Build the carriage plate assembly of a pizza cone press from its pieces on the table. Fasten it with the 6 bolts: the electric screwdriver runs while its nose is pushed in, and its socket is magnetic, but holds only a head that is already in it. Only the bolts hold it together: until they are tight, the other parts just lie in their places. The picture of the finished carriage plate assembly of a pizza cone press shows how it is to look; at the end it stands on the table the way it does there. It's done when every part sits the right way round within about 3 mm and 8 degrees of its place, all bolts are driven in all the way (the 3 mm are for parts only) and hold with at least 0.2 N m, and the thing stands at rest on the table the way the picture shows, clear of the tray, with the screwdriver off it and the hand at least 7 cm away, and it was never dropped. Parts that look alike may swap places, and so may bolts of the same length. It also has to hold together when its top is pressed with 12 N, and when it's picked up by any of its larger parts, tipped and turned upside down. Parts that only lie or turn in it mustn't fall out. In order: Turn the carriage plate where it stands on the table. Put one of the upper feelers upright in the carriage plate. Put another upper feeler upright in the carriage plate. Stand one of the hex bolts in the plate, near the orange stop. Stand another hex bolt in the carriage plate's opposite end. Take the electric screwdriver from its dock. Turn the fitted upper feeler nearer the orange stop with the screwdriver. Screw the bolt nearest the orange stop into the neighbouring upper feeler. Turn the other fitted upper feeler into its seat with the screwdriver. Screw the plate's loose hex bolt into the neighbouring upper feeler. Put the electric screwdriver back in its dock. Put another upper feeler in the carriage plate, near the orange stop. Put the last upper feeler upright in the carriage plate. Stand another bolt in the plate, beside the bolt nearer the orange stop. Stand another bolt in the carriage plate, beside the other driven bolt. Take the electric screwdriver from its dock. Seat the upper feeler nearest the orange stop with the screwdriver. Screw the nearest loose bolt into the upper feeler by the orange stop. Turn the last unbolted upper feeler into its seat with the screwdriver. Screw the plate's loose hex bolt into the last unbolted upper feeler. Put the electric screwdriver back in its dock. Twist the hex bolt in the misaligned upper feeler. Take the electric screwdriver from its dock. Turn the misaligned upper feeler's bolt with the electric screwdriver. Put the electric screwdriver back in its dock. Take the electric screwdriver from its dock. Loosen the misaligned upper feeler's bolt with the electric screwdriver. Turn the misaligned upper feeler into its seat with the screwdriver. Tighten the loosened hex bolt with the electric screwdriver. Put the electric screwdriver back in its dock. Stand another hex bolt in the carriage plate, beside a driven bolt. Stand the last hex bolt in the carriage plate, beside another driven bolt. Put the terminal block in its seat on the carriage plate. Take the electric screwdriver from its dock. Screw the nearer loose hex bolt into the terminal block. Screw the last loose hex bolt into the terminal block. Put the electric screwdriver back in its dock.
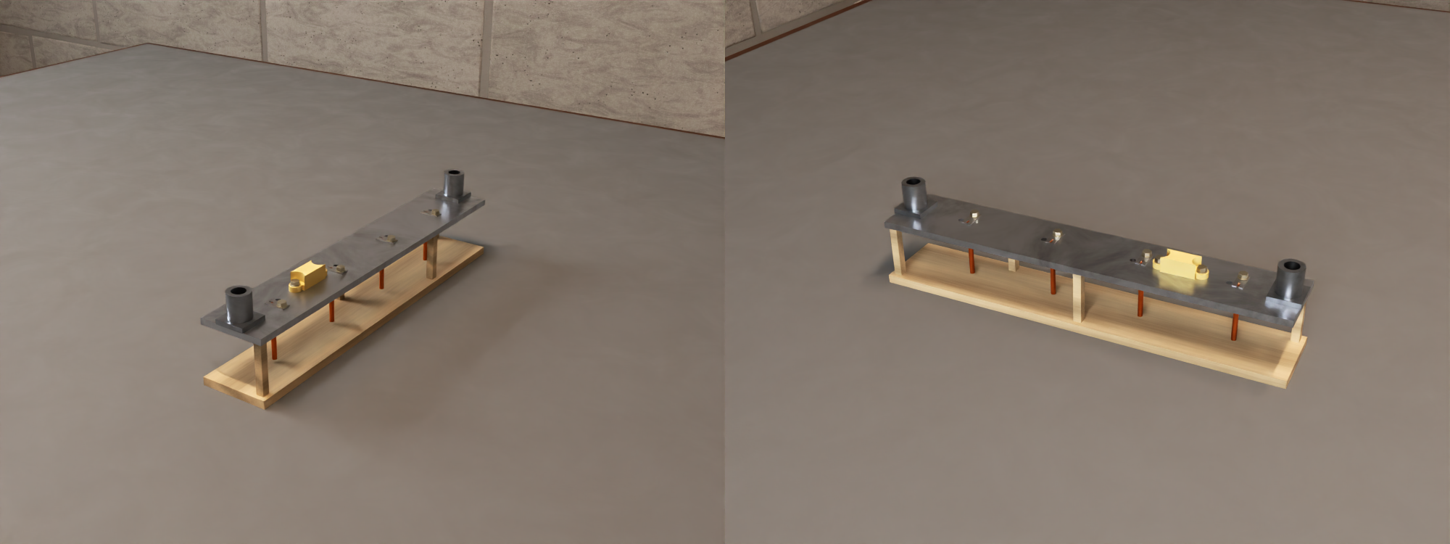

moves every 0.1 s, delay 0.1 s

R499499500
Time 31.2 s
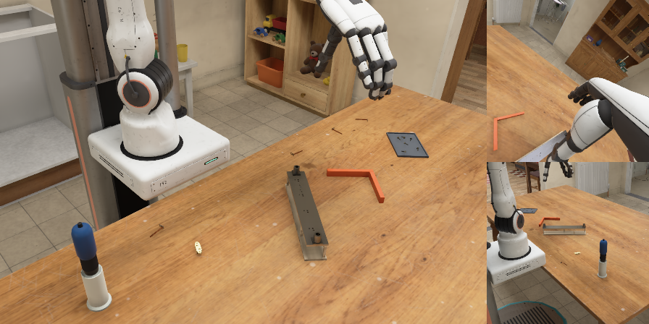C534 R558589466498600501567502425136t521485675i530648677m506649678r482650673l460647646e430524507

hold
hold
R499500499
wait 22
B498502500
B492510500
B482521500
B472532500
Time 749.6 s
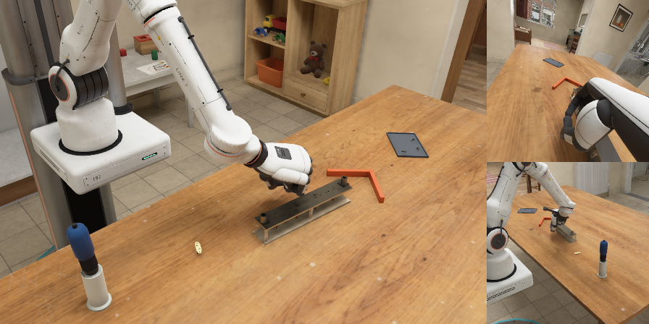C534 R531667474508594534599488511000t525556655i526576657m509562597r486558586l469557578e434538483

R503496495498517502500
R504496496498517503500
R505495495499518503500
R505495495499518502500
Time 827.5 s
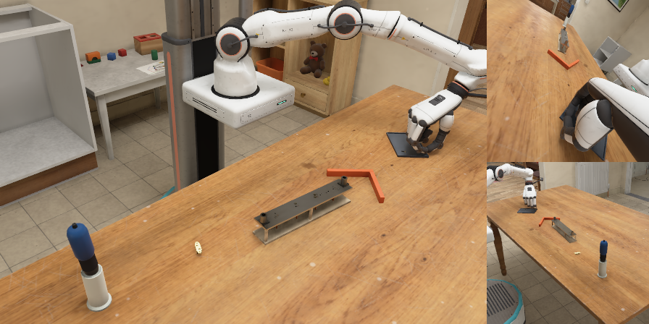C534 R641678534503600493402502479000t524557655i527575657m509562606r486557594l470555584e577589578

Ri501497498r500500496l501500496
Rm500500495r500500496l501501496
Rm500500495r500500496l501501497
Ri500497499r500501496l500501497
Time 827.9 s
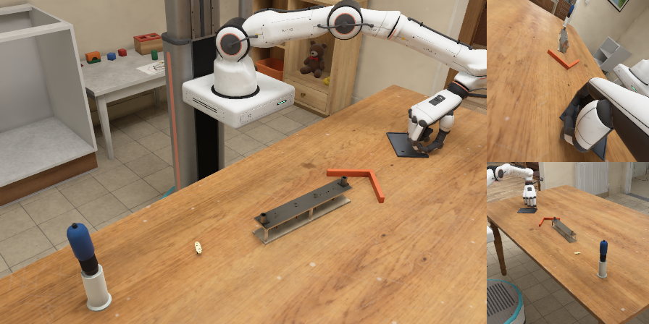C534 R641678534503600493402502479000t524556654i527574657m509561601r486557590l470556581e577589578

Rt501502499m500501496l500501497
Rr499502498
Rr499502498
hold
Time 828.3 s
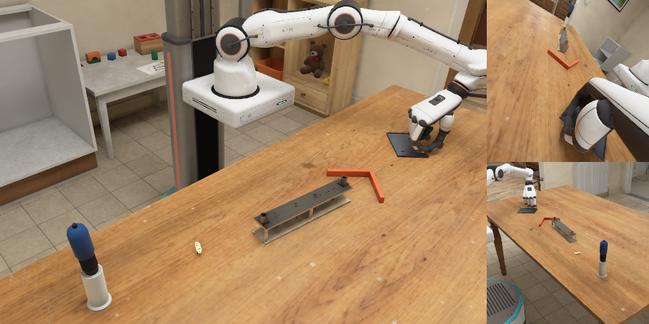C534 R641678534503600493402502479000t524556654i527574657m510563595r486558585l470558576e577589578

R498498500
R498497500
R498495500
R498493500
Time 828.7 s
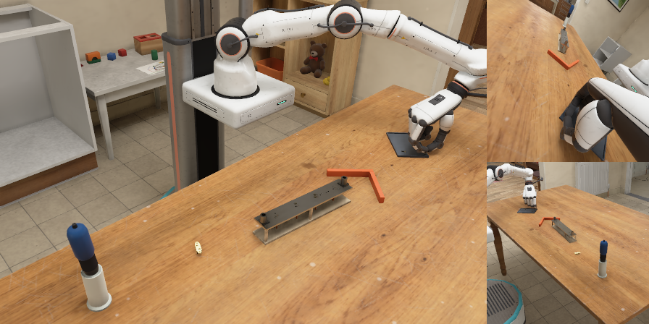C534 R641677534503600493402502479000t524556654i527574657m510563594r486559584l470558576e576588578

R499491500
R499492500
R499495500
R498497500t500502499
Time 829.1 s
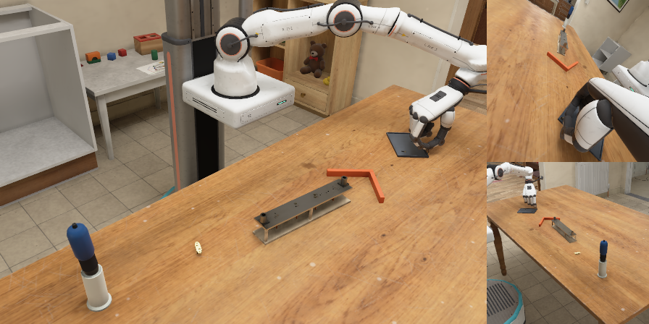C534 R641675534504600493402502479000t525557654i527573656m510563594r486559584l470558576e576587578

hold
hold
hold
R499499500
hold
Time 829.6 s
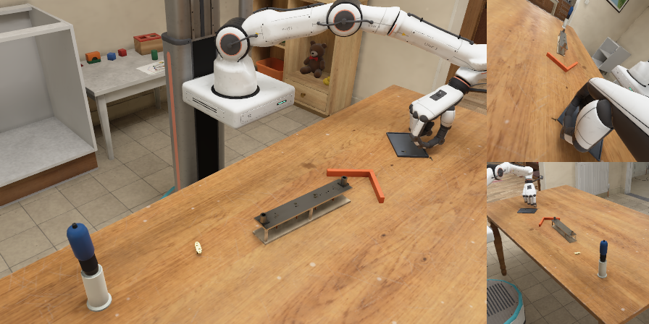C534 R641674534503600493402502479000t525557654i527573656m510563594r486559584l470558576e576587578

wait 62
Rt500503499i500497498
R498496500t501508496i502492495m500500501r500500501l500500501
R498493500t502512494i503488493m500500499r500501499l500500499
R498492501497497500500t502515493i503486492m500500498r500501497l500501498
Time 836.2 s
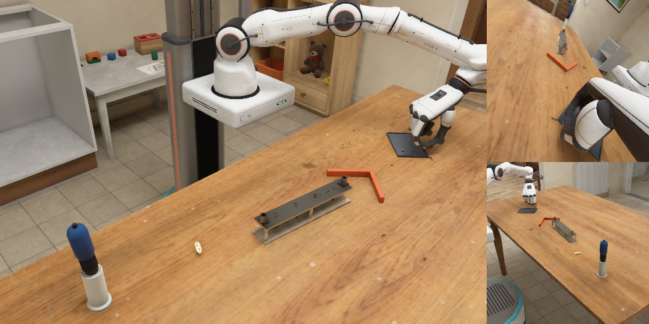C534 R641673534503600493402502479000t524557654i527573656m510563594r486559584l469558576e576587578

R498494501492494500500t502516491i501485490m500501497r500501497
R497498502489491500500t501512493i499488492m499500500r500499500l501500500
R496501502487489500500t502506498i500496497m499499507r500499503l501497504
R496502502487488498500t501494501i498508501m500498511r500498509l501497509
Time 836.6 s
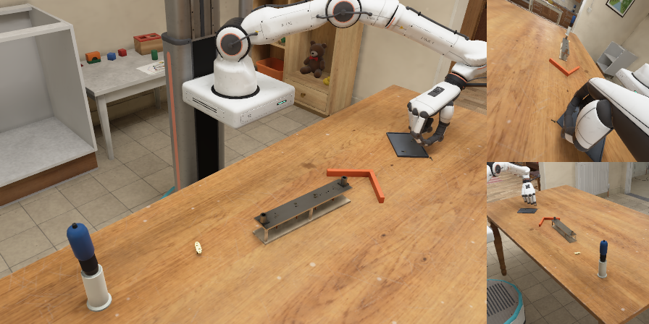C534 R641672534504599484404499471000t524559653i528572656m509563592r486560582l469559574e574580582

R497501502488488496500t500498501i498505501m500499511r500500507
R496501502490488494500t500493502i498508501r500500505
R496501502491487493500t500495501r500500503l500500503
R496502502493488491500
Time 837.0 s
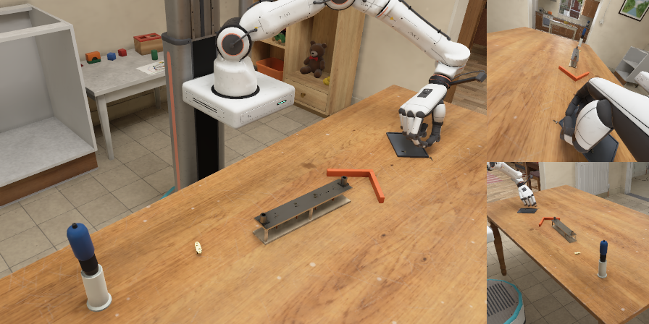C534 R640673533514594468411498454000t524555654i526579657m509561604r486559590l470556583e570568589

R496502501495490490500i500502500r500499502
R495503501498491489500r500499502
R496503501499493490500
R497503501500496494500
